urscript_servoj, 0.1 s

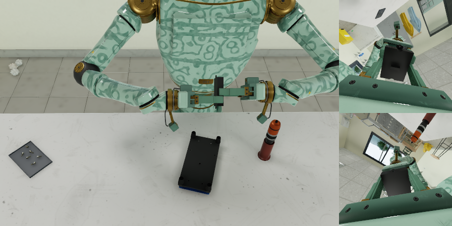R joints 54 43 -56 112 146 -41 75, 433 -7 1086, 0 100 0, -70 -1 -71, 64. L joints 56 46 -58 117 145 -36 77, 417 5 1102, 0 -100 0, 70 0 71, 64. Torso joints 322. Base. Camera 1143 -168 1772, -69 2 -72, 1 100 1
servoj([0.9438, 0.7581, -0.9826, 1.9574, 2.5501, -0.7142, 1.3082]) # right
rq_move(106) # right
servoj([0.9843, 0.8040, -1.0204, 2.0461, 2.5270, -0.6345, 1.3365]) # left
rq_move(106) # left
set_torso([0.322])
set_base([0.000, 0.000, 0.0000])

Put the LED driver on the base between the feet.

servoj([0.9459, 0.7574, -0.9828, 1.9556, 2.5512, -0.7151, 1.3096]) # right
rq_move(64) # right
servoj([0.9840, 0.8045, -1.0213, 2.0466, 2.5269, -0.6351, 1.3371]) # left
rq_move(129) # left
set_base([0.000, 0.000, -0.0002])
